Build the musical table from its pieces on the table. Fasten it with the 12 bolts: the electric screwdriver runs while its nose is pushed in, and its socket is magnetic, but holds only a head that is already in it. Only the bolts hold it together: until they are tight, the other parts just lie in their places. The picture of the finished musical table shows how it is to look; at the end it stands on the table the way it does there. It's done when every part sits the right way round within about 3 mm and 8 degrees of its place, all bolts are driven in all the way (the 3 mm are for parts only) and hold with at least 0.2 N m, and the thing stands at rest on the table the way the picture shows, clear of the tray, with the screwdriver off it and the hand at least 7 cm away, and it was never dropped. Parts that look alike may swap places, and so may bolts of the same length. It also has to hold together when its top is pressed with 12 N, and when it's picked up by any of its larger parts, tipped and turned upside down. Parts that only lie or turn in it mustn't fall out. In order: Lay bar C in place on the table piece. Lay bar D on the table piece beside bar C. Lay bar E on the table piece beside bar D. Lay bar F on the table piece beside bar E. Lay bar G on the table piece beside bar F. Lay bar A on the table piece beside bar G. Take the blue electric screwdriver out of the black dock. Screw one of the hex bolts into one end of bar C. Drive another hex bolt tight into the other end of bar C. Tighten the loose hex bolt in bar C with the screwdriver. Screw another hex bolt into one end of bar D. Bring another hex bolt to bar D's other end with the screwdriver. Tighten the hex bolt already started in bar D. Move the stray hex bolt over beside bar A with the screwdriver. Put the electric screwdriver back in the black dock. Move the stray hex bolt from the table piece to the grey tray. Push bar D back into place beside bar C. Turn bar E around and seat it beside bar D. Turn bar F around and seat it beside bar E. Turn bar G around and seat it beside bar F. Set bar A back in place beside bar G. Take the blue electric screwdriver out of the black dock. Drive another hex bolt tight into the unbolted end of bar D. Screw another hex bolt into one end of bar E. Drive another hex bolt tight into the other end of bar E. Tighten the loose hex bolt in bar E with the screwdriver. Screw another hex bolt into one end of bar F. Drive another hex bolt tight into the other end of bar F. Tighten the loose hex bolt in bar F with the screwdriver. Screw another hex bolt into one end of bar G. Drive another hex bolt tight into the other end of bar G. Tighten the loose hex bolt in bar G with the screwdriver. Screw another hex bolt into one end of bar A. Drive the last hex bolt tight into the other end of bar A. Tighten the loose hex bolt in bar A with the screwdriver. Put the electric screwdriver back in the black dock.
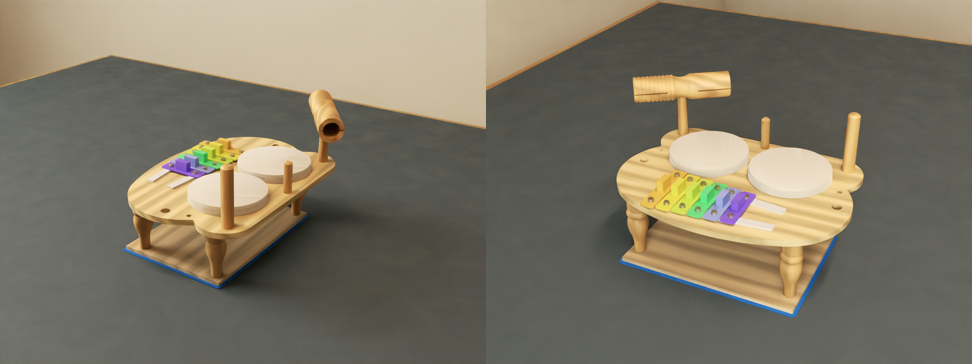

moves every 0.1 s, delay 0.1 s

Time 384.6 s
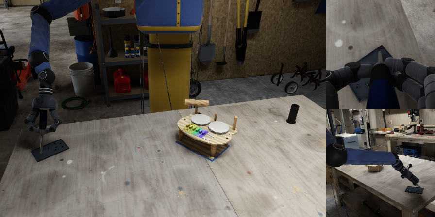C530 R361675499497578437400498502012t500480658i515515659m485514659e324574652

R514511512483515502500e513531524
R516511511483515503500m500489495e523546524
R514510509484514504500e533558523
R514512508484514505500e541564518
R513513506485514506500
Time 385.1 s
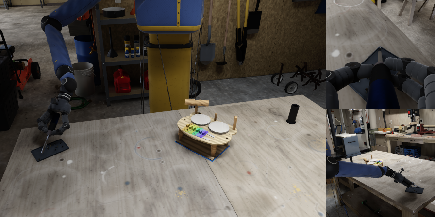C530 R367681504476558422404499528012t500480658i515515659m485514659e333592665

R513513503486514506500
R510510501489511505500e545549499
R508507501493507504500
R506502501496504503500
R503499500
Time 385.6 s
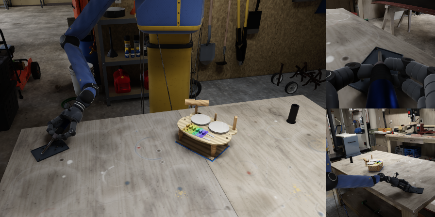C530 R371687506457539419412499547012t500480658i515515659m485514659e353617667

hold
hold
Rt500516491
Ri500485492
hold
hold
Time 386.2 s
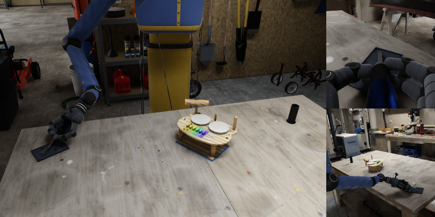C530 R371687505455537419412499548012t500480658i515515659m485514659e356619666

hold
Rm500489494
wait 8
R500498499
R500498497
R500499495
R501499495
R501498495
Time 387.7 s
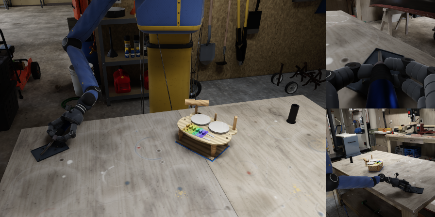C530 R371687503455537419413499548012t500480658i515515659m485514659e356620665

R502499496
R501500497
R501499498
R500499499
R501500500
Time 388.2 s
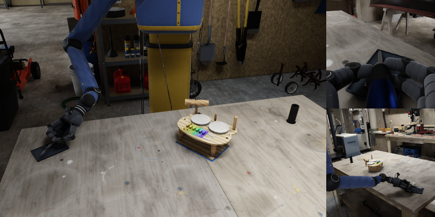C530 R371688501455537419413499548012t500480658i515515659m485514659e357621664

hold
R501499501
R501499501
R501499502
R501499502
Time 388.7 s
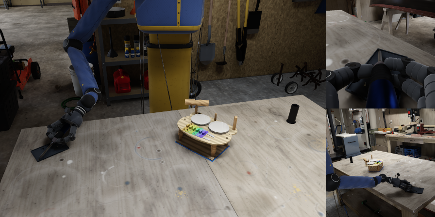C530 R371689501455537419413499548012t500480658i515515659m485514659e358621663

R501500501
hold
R501500501
R501498501i500486493
hold
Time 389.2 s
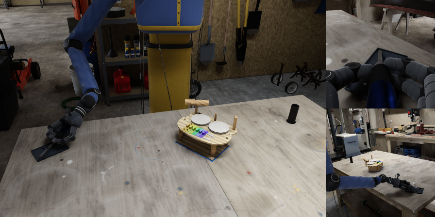C530 R371689501455537419413499548012t500480658i515515658m485514659e358622664

hold
hold
hold
hold
hold
hold
hold
hold
hold
hold
hold
Rm500489493
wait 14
R501498500
R500498499
R500499498
R500499498
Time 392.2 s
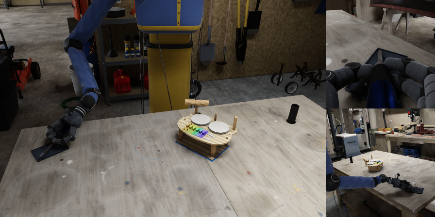C530 R371689501455537419413499548012t500480658i515515658m485514659e358622663

R500498498
R500498498
R500498497m500488493
hold
R501499498i500486494
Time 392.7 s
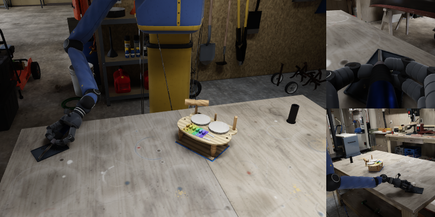C530 R370690499455537419413499548012t500480658i515515658m485514659e359622662

R501499497
hold
R501499498
R501499498
R501499497
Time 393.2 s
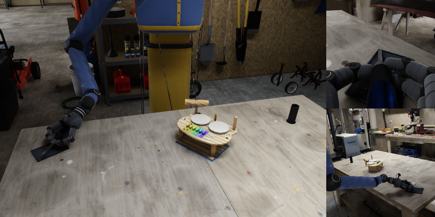C530 R371690499455537419413499548012t500480658i515515658m485514659e359622662

R502499497
hold
R501498498
R500498497
R500499497
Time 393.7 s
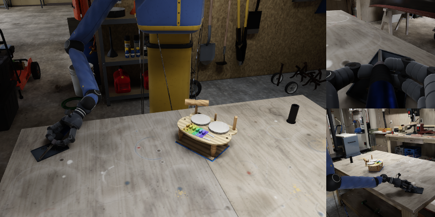C530 R371690498454537419413499549012t500480658i515515658m485514659e360623662

R500499496
R500499496
hold
R499499497
hold
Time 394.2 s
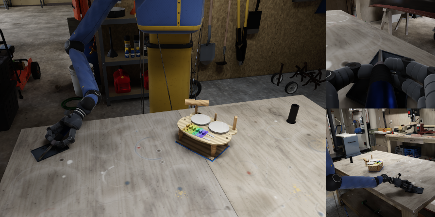C530 R371690497454537419413498549012t500480658i515515658m485514659e361623661

hold
hold
hold
hold
hold
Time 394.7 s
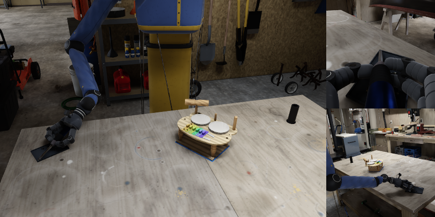C530 R371690497454537419413499549012t500480658i515515659m485514659e361623661

hold
hold
R500498499
R501498501
R501497502
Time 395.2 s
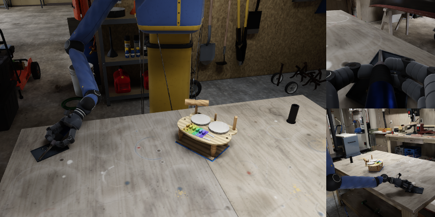C530 R371690497454537419413499549012t500480658i515515659m485514659e360623661

R501496506
R501493514e490492509
R501490518
R501491515
R501495510
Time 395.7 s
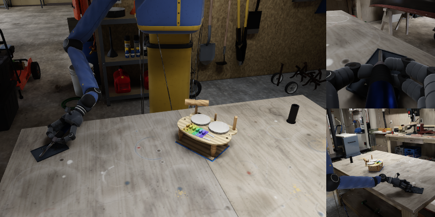C530 R371688502455537419412499548012t500480658i515515659m485514659e357621665

R501496504
hold
hold
hold
hold
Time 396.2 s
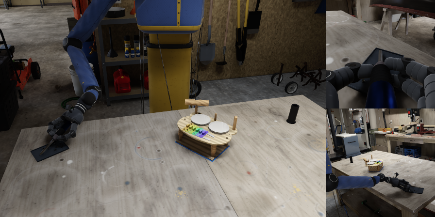C530 R371687504455537419412499548012t500480658i515515659m485514659e357620666

hold
hold
hold
hold
Ri500486493
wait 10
R502494501
R503484501
R508474503501498499500e485486502
R518470507504493498500
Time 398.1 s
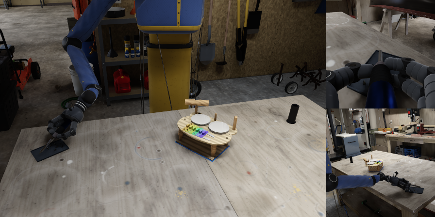C530 R372683504455537419412499548012t500480658i515515659m485514659e356620667

R528472509506488498500
R538476509509484497500e468464506
R542479509511480497500
R542480509512478497500e464453497
R541479508513477498500
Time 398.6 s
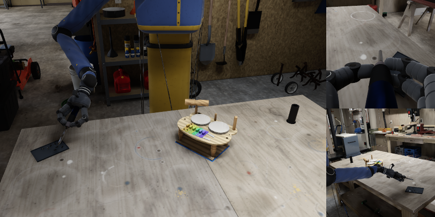C530 R390671509479551417403497523012t500480658i515515659m485514659e342604669

R537479505513477499500
R534480503514476499500e477461476
R533481500514475500500
R532483499514476502500
R530485498514477503500
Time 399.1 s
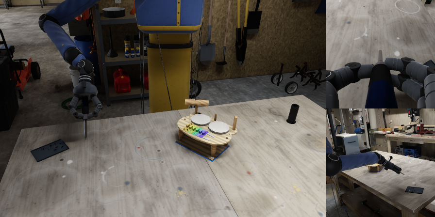C530 R411662510512569429402496480012t500480658i515515659m485514659e330586660

R528485497514478503500e507500459
R530485496513479504500
R532487495511481505500
R534486492511481506500
R536487492511480507500
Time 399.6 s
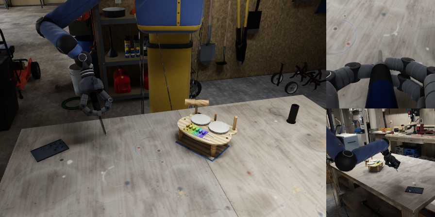C530 R427656508529583453417497444012t500480658i515515659m485514659e334587638

R538487493510479508500
R541486495509478509500
R543485495509478510500
R539488496508482509500e533489438
R533491497506485508500e522476448
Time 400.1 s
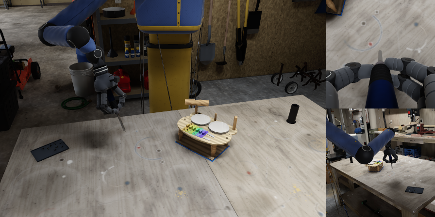C530 R449650505529593478445497416012t500480658i515515659m485514659e351588605

R527492498504487507500e515467454
R527491498504487507500e515463456
R529492500504487507500e519462455
R532492501503486507500e523462456
R534492501503485508500e527461456
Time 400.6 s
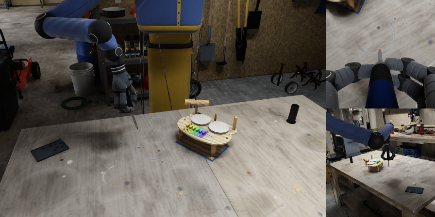C530 R466648504519598492471498404012t500480658i515515659m485513659e364568574

R538491501502485508500e535459453
R542491501502484509500e543458452
R546490503502482510500e551458453
R550489506501481510500e559456455
R553491508500481510500e564453459
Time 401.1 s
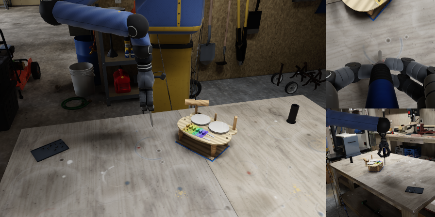C530 R486644505505600499500499400012t500480658i515515659m485513659e382549553

R552492508499482509500e567449464
R551492509499482507500e565447471
R550491509499481503500i500486492e559446478
R550490509500482500500m500489493e553451485
R549490509501484499500e548471490
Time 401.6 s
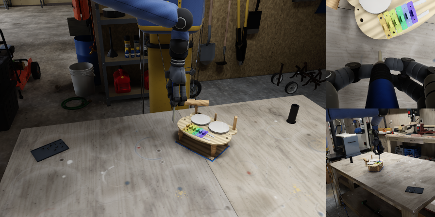C530 R513642509494600496535499406012t500480658i515515659m485513659e418521535

R546491507500487499500
R540501507500489499500
R528508506500492499500
R514510503e513508499
R506509502500499500500
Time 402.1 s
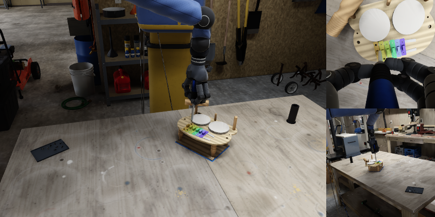C530 R534642512495600496553499415012t500480658i515515659m485513659e439515531

hold
hold
R501497501499500499500
hold
R501498501
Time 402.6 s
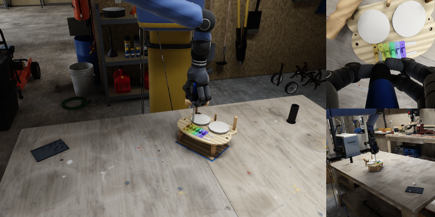C530 R534644512495600496554499416012t500480658i515515659m485513659e441516531

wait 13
Rm500489494
hold
hold
R503499500i500485492
R505500499
R506500499
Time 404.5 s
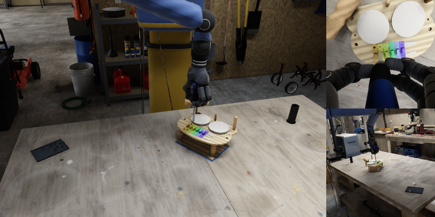C530 R535644512496600496554499416012t500480658i515515659m485513659e441516531

R506500500
R506501500
R506501499
R505501499
R505501499
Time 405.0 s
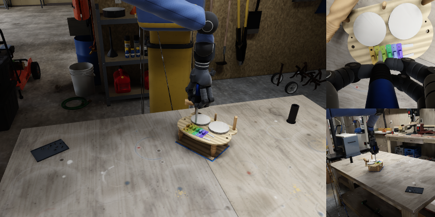C530 R537646511496600496554499416012t500480658i515515659m485513659e443517531

R505501500
R505501500
R504501500
R503501500
R502501501
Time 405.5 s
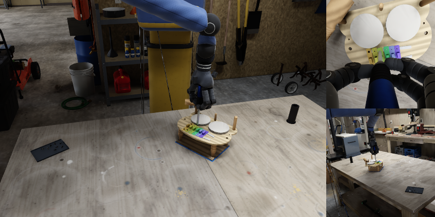C530 R539647510496600496554499416012t500480658i515515659m485513659e446519531

R502502502
R501502502
R501500502
R501499501
R501500501
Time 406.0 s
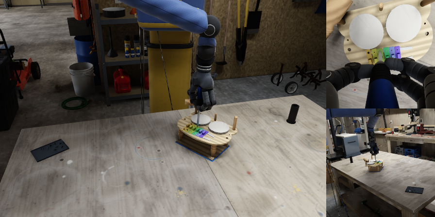C530 R540649510496600496554499416012t500480658i515515659m485513659e446520531

hold
R501500501
R501500501
R501498501
hold
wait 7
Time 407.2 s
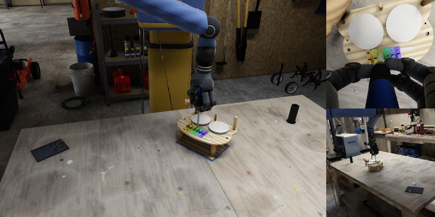C530 R539649510496600496554499416012t500480658i515515659m485513659e446520531

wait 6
Rm500490494
hold
hold
hold
R501499501
hold
R501500502
hold
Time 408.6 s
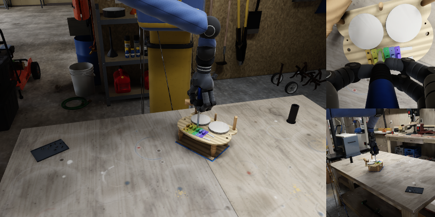C530 R539649510496600496554499416012t500480658i515515659m485513659e446521531

R501499502
R500499502
hold
R500499501
R500499500
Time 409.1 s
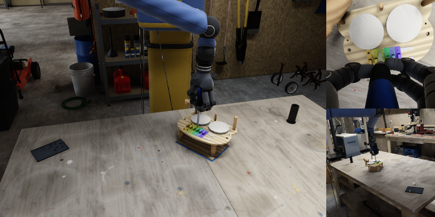C530 R539650510496600495554498416012t500480658i515515659m485513659e446521531

hold
R501499500
hold
hold
Rm500490495
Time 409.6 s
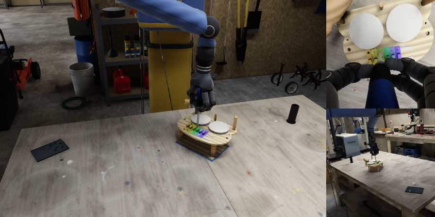C530 R539650510496600496554499416012t500480658i515515659m485513659e446521531

R501499502
hold
hold
R501499501
Re486558507
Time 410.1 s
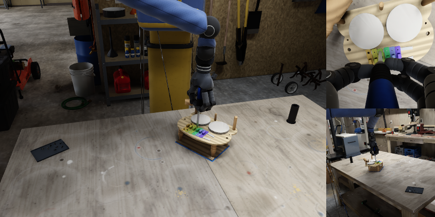C530 R539650510496600495554499416012t500480658i515515659m485513659e446521531

hold
hold
hold
hold
hold
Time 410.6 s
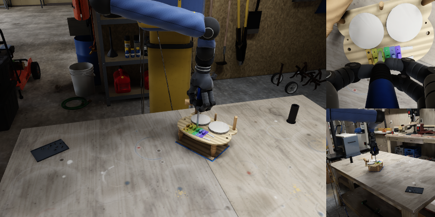C530 R539650510496600496554499416012t500480658i515515659m485513659e442535533

hold
hold
hold
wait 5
R502499500
hold
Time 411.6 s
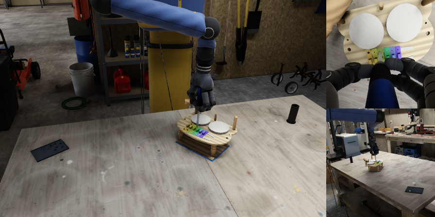C530 R539650510495600496554499416012t500480658i515515659m485513659e442535533

R502499502
hold
R501499503
R500499503
R499499502
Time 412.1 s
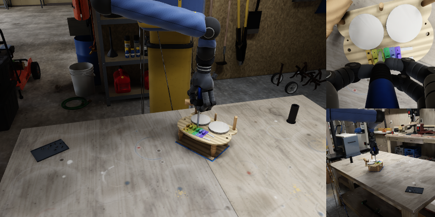C530 R539650510496600495554499416012t500480658i515515659m485513659e442535533

R499499500
R500500499
R501499499
R501499499
R502499500
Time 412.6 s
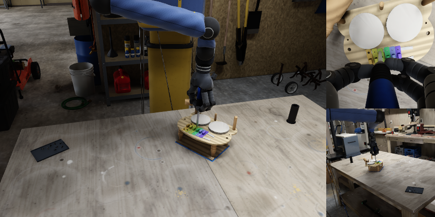C530 R539650510496600496554499416012t500480658i515515659m485513659e442535533

R502499502
Ri500485491
hold
hold
hold
hold
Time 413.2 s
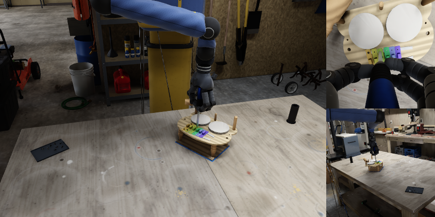C530 R539650510495600495554499416012t500480658i515515659m485513659e442535533

Re497533507
Re497533507
Re497534507
Re497534507
Re497534507
Re497534507
Re497534507
Re496534507
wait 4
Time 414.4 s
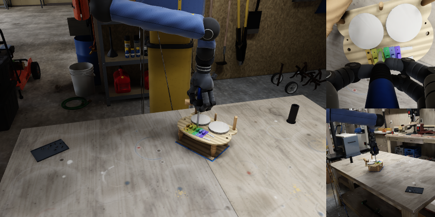C530 R539650510496600496554499416012t500480658i515515659m485513659e441543535

R503500501
hold
R503499502
R502499503
R500499503
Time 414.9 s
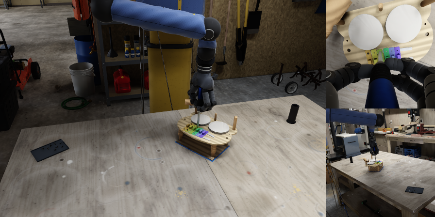C530 R540650510495600496554499416012t500480658i515515659m485513659e441543535

R499499503
R498499502
R498499501
R499499499
R501499498
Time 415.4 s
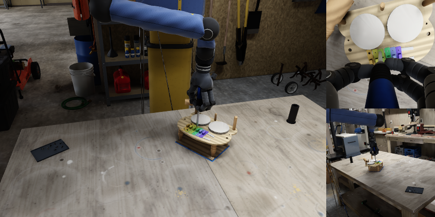C530 R539650511496600496554499416012t500480658i515515659m485513659e440543535

hold
R503499500
R502499501
R502499502
hold
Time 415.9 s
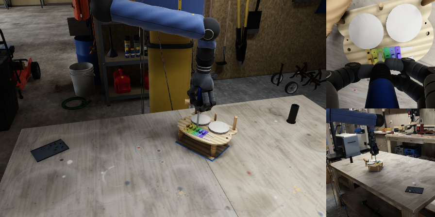C530 R539650510496600496554499416012t500480658i515515659m485513659e441543535

R501499502
hold
hold
hold
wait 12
R502499501
